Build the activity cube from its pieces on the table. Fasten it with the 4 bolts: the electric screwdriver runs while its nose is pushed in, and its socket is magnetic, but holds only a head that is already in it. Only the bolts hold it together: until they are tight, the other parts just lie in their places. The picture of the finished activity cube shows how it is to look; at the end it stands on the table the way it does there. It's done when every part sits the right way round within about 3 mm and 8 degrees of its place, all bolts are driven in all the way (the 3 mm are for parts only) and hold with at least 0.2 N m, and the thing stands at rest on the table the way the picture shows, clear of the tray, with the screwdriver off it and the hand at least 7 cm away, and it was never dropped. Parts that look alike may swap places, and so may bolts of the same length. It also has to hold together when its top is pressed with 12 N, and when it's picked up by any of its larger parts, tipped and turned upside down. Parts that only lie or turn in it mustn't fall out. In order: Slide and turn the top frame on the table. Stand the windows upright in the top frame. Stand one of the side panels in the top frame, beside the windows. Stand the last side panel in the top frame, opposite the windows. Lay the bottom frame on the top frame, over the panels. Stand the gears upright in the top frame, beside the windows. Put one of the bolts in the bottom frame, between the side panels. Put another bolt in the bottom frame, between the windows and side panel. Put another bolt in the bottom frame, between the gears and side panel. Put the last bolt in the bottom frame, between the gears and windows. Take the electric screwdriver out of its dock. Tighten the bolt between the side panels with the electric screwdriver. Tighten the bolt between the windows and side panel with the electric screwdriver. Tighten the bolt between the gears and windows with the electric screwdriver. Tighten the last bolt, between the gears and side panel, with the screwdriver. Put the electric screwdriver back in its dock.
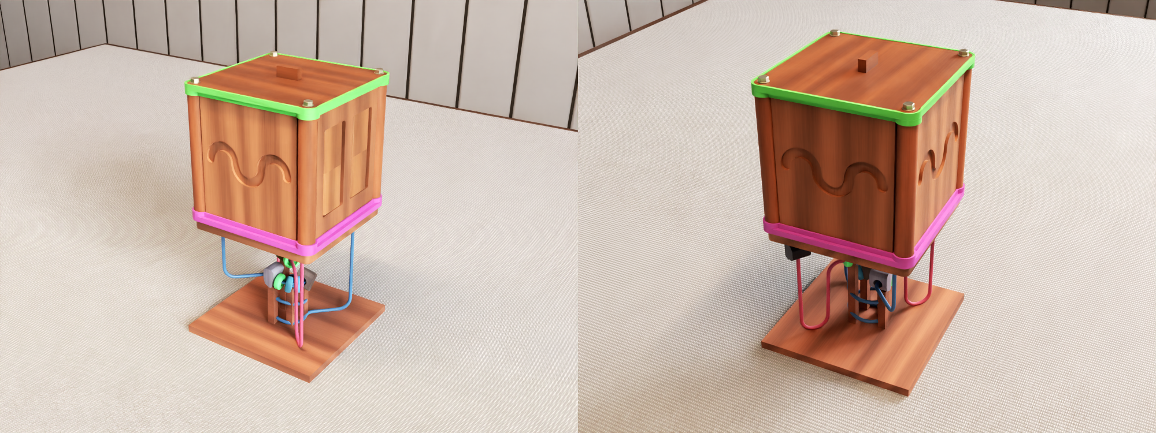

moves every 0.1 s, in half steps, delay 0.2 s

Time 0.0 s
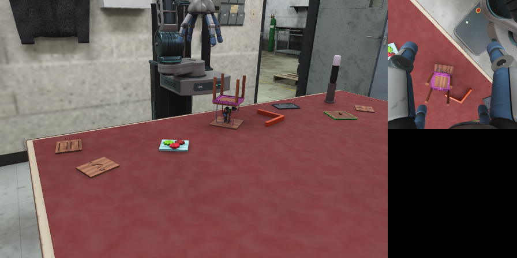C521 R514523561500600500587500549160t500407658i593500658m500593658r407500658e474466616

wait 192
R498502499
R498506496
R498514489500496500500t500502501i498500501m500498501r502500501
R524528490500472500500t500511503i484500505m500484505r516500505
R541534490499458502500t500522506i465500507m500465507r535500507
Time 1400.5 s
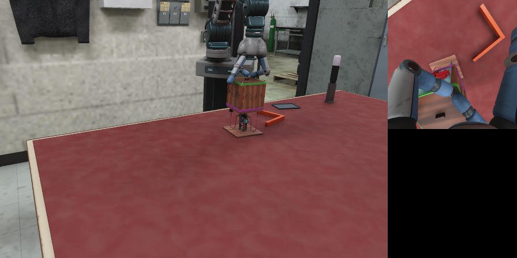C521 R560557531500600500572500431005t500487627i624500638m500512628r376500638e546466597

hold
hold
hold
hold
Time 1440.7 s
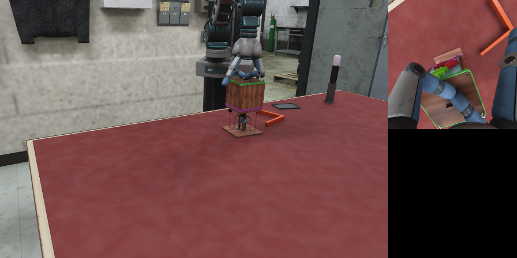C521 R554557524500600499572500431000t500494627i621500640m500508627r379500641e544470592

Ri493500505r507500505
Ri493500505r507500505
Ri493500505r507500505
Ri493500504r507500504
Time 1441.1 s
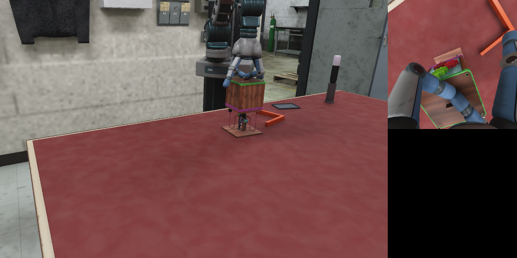C521 R554557524500600499572500431000t500494627i614500646m500508627r388500647e544470592

Ri493500504r506500504
Ri492500504r505500503
Ri493500504r504500502
Ri494500503r501500500
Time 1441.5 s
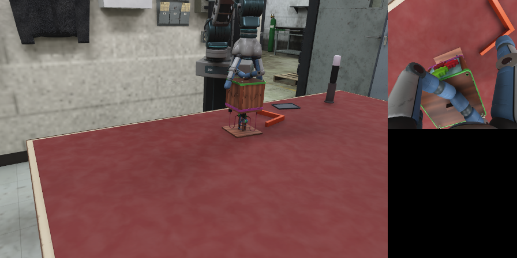C521 R554557524500600499572500431000t500494627i606500651m500508627r395500652e544470592

Rr501500500
R498500499r502500501
R498498499r503500501
Rr503500501
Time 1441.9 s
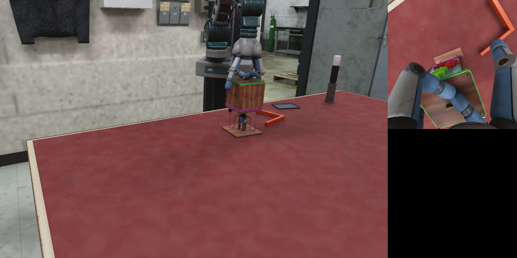C521 R554557524500600499572500431000t500494627i598500655m500508627r399500654e544470592

R500496500
hold
hold
hold
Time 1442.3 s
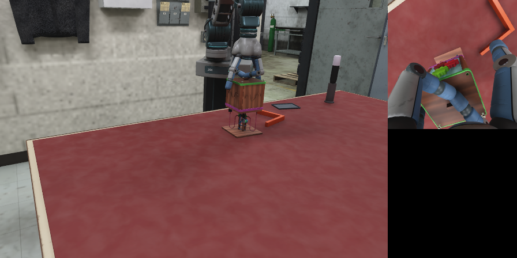C521 R554557524500600500572500431000t500495626i597500656m500506626r402500656e544470592

hold
hold
hold
Re509498501
hold
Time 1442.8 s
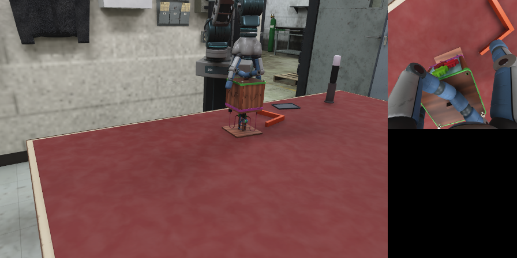C521 R554557524500600499572500431000t500495626i597500656m500506626r403500656e544470593

hold
hold
hold
hold
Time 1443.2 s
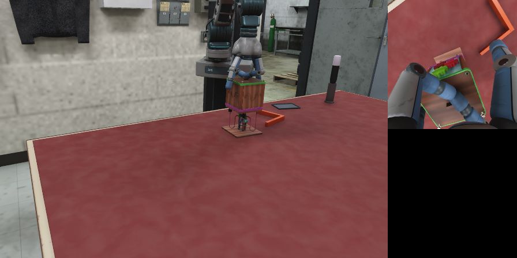C521 R554557524500600499572500431000t500495626i597500656m500506626r403500656e545470593

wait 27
R500498500
hold
R500496500
R500494500
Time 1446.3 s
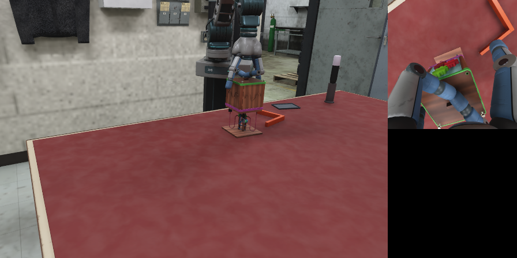C521 R554557524500600499572500431000t500495626i597500656m500506626r403500656e545470593

R500492500
R500490500
R500490497500504500500
R501492496500508500500
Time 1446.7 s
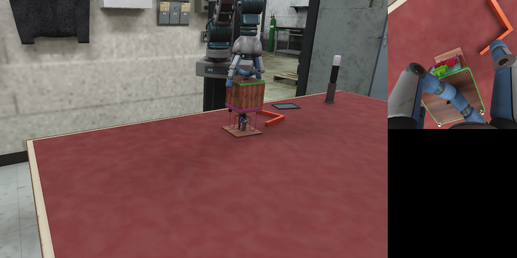C521 R554555524500600499572500431000t500495626i597500656m500506626r403500656e545469593

R501496496500512500500
R501498491500514500500
R502498490500518500500
R504500488500520500500
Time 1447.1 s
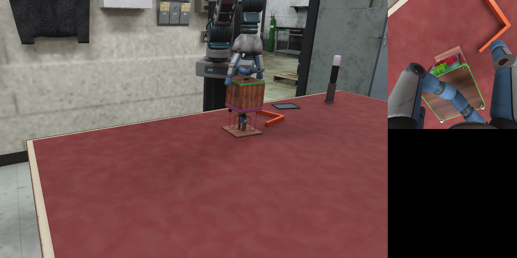C521 R554554523500600499569500427000t500495626i597500656m500506626r403500656e545469593

R501500488500522500500
R501500488500522500500
R502500487500520500500
R504500488500520500500
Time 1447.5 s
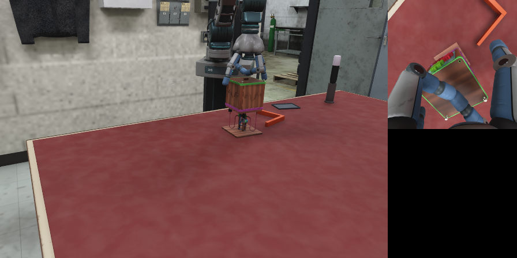C521 R555554521500600500556500417000t500495626i597500656m500506626r403500656e546471591

R502500490500518500500
R502500494500514500500
R501500496500508500500
R501500496500504500500
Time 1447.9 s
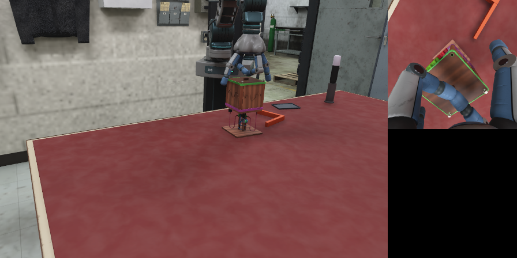C521 R555554518500600500543500410000t500495626i597500656m500506626r403500656e547474589

hold
R500500500500502500500
hold
hold
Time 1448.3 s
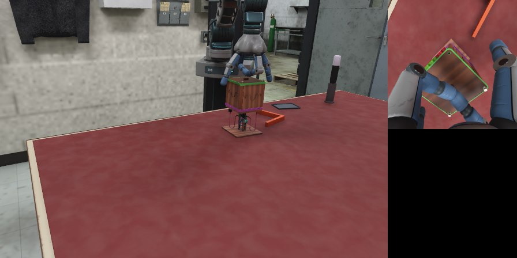C521 R556554518499600500541500409000t500495626i597500656m500506626r403500656e547474588

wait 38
R499502502
R500506503498498499500
R502506501
R500504500
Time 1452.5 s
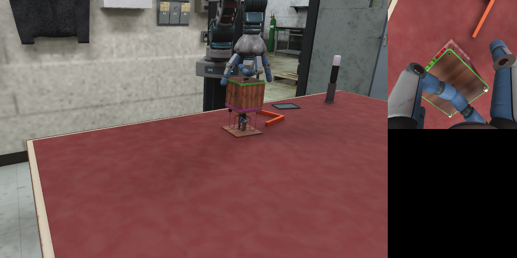C521 R555554518499600500540500408000t500495626i597500656m500506626r403500656e547474588

hold
R500502500
hold
hold
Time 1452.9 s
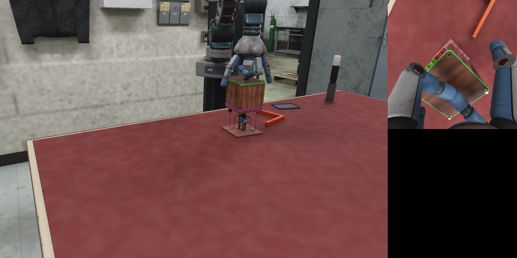C521 R556555518500600499541499409000t500495626i597500656m500506626r403500656e547474588

hold
hold
hold
Rm500498498
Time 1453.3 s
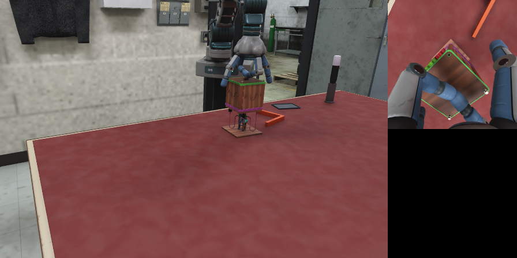C521 R556555518500600499541499409000t500495626i597500656m500506626r403500656e547474588

Rt500501500m500499500
Rt500499500m500501500
Rt500496500m500504500
Rt500493500i502500499m500506500r498500499
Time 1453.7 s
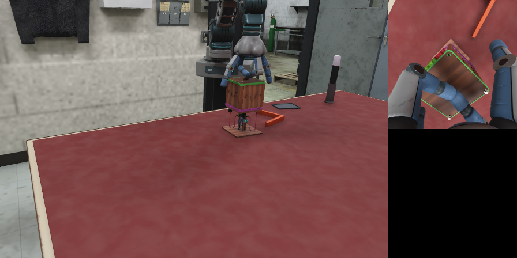C521 R556555518500600499541499409000t500495627i597500656m500507627r403500656e547474588

Rt500492500i513500493m500507500r487500493
Rt500494501i518500489m500505501r482500489
Rt500497501i517500489
Ri514500490r488500491
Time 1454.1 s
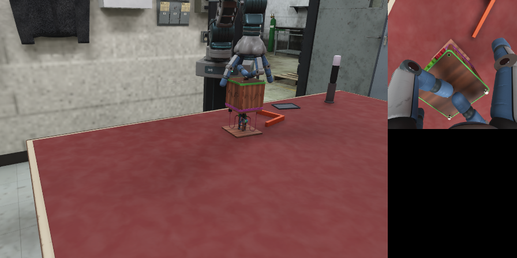C521 R556555518500600499541499409007t500487626i604500652m500513627r396500652e547474588

R497500500501500498500i510500492r492500494
R494500498503500495500r494500496
R491502496506500492500i504500497r496500497
R489504495504500491500r496500497
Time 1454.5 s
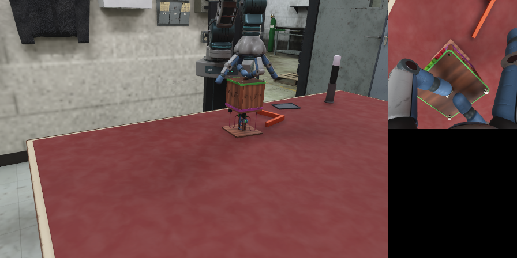C521 R556555518500600500541499409010t500485627i620500641m500514627r382500643e547474588

R492506497503500492500
R494504498503500492500
R497504498
R498504499
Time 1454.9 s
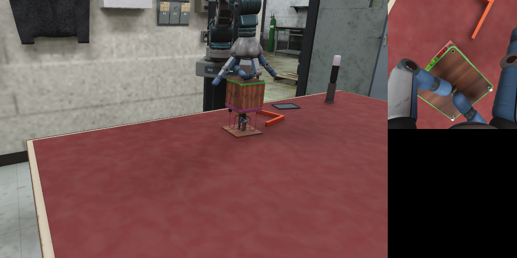C521 R554556517506600503541500409010t500485627i624500638m500514627r376500638e543477586

hold
hold
hold
hold
hold
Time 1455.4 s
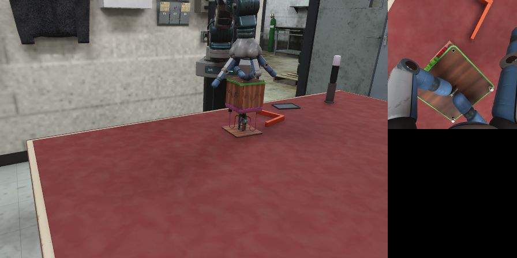C521 R554557517508600503541500409010t500485627i624500638m500514627r376500638e542478585

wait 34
R502502501499500502500
hold
hold
hold
hold
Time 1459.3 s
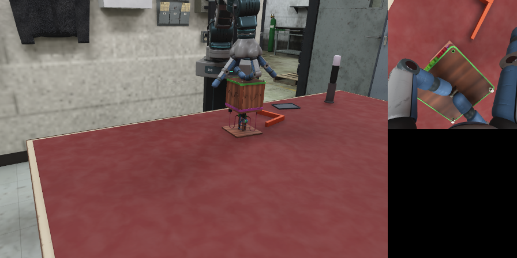C521 R554557517507600503541500409010t500485627i624500638m500514627r376500638e542477585

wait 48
R499500502500500497500
hold
hold
R500500500
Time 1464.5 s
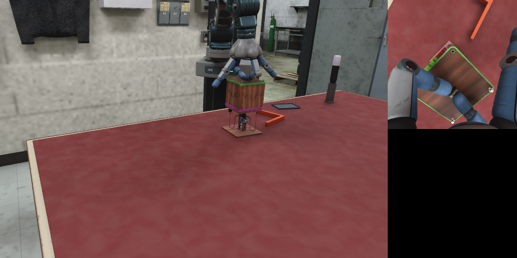C521 R554557517508600503541499409010t500485627i624500638m500514627r376500638e542477585

hold
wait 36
R500500500502500501500
R500500500503500502500
R501500498503500502500
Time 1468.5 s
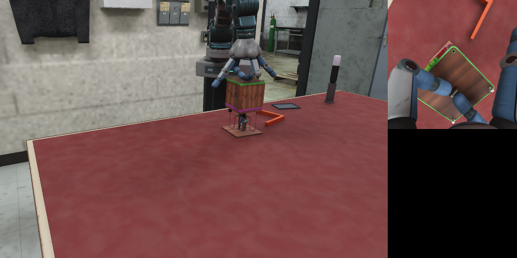C521 R554557517508600503541499409010t500485627i624500638m500514627r376500638e542477585

hold
hold
hold
hold
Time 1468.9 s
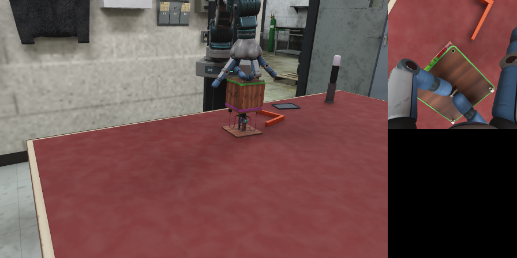C521 R554557517507600505541501409010t500485627i624500638m500514627r376500638e542479584

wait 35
Rt500501500m500499500
Rm500499499
Rt500501499i497500503m500498499r503500503
Rt500501499i495500504m500498499r505500504
Ri495500504r505500504
Ri495500504r505500504
Ri493500505r507500505
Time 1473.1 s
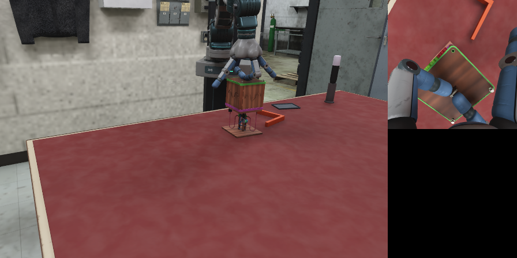C521 R554557517507600505541501409007t500486627i622500640m500513626r378500640e542479584

Ri494500505r506500505
Rt500501500i495500504r505500504
hold
Ri499500500m500499500r501500500
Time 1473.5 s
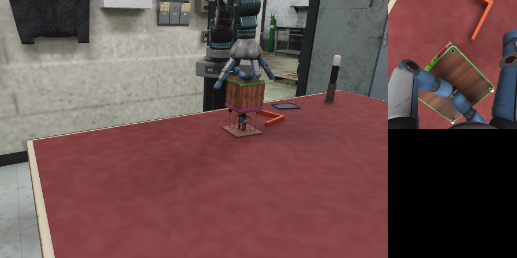C521 R554557517507600505541501409006t500487626i614500646m500512626r386500646e542479584

hold
Ri499500500r501500500
hold
hold
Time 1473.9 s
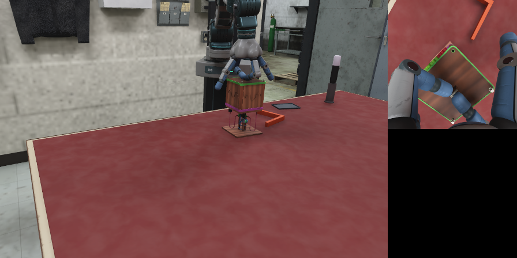C521 R554557517507600505541501409006t500487627i612500648m500512626r388500648e542479584

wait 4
R500498500
hold
R500496500t500501500
hold
hold
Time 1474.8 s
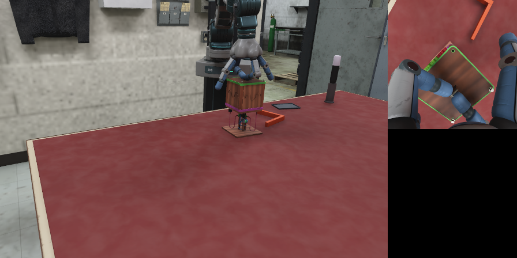C521 R554557517507600505541501409005t500487627i611500648m500512626r389500648e542479584

hold
Rm500499499
hold
hold
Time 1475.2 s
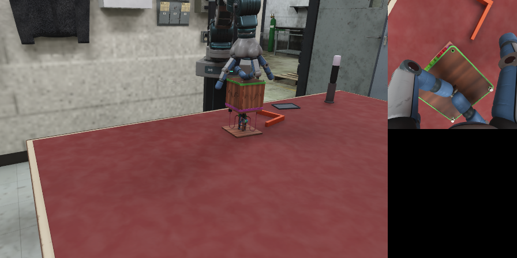C521 R554556517507600505541501409005t500488627i611500648m500512627r389500648e542479584

hold
hold
hold
hold
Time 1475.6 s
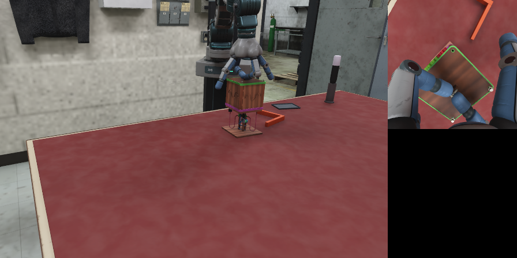C521 R554557517507600505541501409005t500488627i611500648m500512626r389500648e542479584

hold
hold
hold
hold
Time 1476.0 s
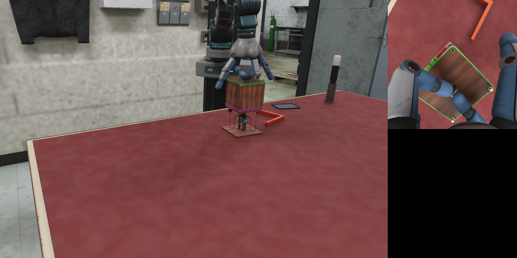C521 R554557517507600505541501409005t500488627i611500648m500512626r389500648e542479584

hold
hold
hold
hold
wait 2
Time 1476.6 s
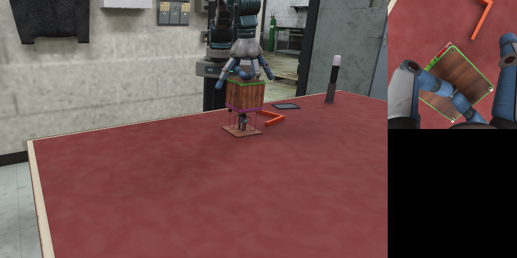C521 R554557517507600505541501409005t500488627i611500648m500512626r389500648e542479584

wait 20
R500498500
hold
R499496502
R499496502
R500494500
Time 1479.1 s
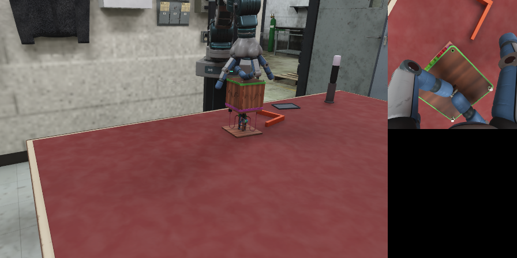C521 R554556517507600505541501409005t500488627i611500648m500512626r389500648e542479584

R500494500500498503500
R500494503500494503500
R503494507499492502500
R501494508499490502500
